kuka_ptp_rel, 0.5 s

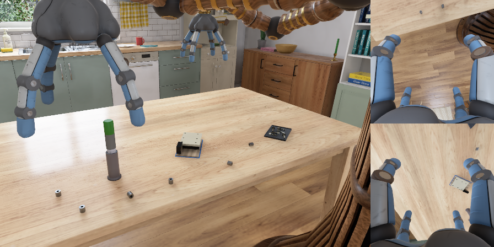R joints 50 70 -69 110 77 -115 -36, 648 -265 343, -1 0 -100, 0 100 0, 195, tips 0 -110 179, 109 0 179, 0 109 179, -109 0 179. L joints -12 85 78 119 -91 -103 -17, 455 584 375, 0 0 -100, 0 -100 0, 195, tips 0 110 179, 110 0 179, 0 -110 179, -110 0 179. Torso joints 380. Base. Camera 86 888 524, 46 -80 -38, -87 -50 0

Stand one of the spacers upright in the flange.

R: PTP_REL {A1 -0.01, A2 -0.02, A3 -0.05, A4 -0.22, A5 -0.06, A6 0.08, A7 -0.20}
L: PTP_REL {A1 -0.12, A2 -0.04, A3 -0.01, A4 -0.08, A5 0.00, A6 0.02, A7 0.20}
SET_base({forward -64.2, left 82.5, turn_left -6.94})
